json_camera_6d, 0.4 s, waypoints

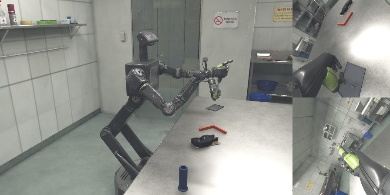R 529 -218 1639, 52 -45 73, 85 24 -47, 0, tips 66 94 80, 22 41 73, 5 40 72, -11 38 71, -28 43 72. L 589 25 2125, 15 92 35, -12 -34 93, 3, tips 17 -34 107, 18 -60 108, 6 -43 74, -10 -40 66, -21 -39 60. Base. Camera 749, -2 -95 -30
{"right": {"position": [0.529, -0.218, 1.639], "rotation": [-0.038, -0.861, -0.506, 0.852, 0.237, -0.467], "gripper": 0.000, "thumb": [0.066, 0.094, 0.080], "index": [0.022, 0.041, 0.073], "middle": [0.005, 0.040, 0.072], "ring": [-0.011, 0.038, 0.071], "little": [-0.028, 0.043, 0.072]}, "left": {"position": [0.589, 0.025, 2.125], "rotation": [-0.981, 0.182, -0.064, -0.123, -0.335, 0.934], "gripper": 0.003, "thumb": [0.017, -0.034, 0.107], "index": [0.018, -0.060, 0.108], "middle": [0.006, -0.043, 0.074], "ring": [-0.010, -0.040, 0.066], "little": [-0.021, -0.039, 0.060]}, "base": [0.000, 0.000, 0.000]}

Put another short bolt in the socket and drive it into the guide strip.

{"right": {"position": [0.526, -0.211, 1.636], "rotation": [-0.037, -0.868, -0.495, 0.842, 0.239, -0.483], "gripper": 0.000, "thumb": [0.064, 0.095, 0.080], "index": [0.022, 0.042, 0.069], "middle": [0.005, 0.042, 0.067], "ring": [-0.011, 0.039, 0.067], "little": [-0.028, 0.042, 0.071]}, "left": {"position": [0.605, 0.028, 2.171], "rotation": [-0.987, 0.072, -0.146, -0.162, -0.339, 0.927], "gripper": 0.003, "thumb": [0.017, -0.034, 0.107], "index": [0.018, -0.061, 0.107], "middle": [0.006, -0.044, 0.074], "ring": [-0.010, -0.040, 0.066], "little": [-0.021, -0.039, 0.060]}, "base": [0.000, 0.000, 0.000]}
